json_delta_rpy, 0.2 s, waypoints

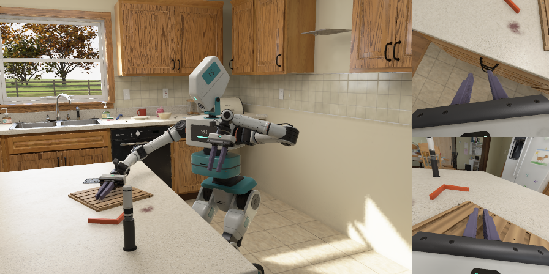R 735 -179 36, 87 40 -28, 42 -91 0, 14. L 419 268 171, 42 0 -91, 0 -100 0, 40. Base. Camera 1758 1255 594, -78 -60 -16, -61 79 -1

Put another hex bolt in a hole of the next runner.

{"right": {"position": {"x": -2.0, "y": -2.4, "z": 10.1}, "rotation": {"roll": -0.3, "pitch": 0.4, "yaw": 0.0}, "grip": 0.16}, "left": {"position": {"x": 0.2, "y": -0.2, "z": -0.1}}}
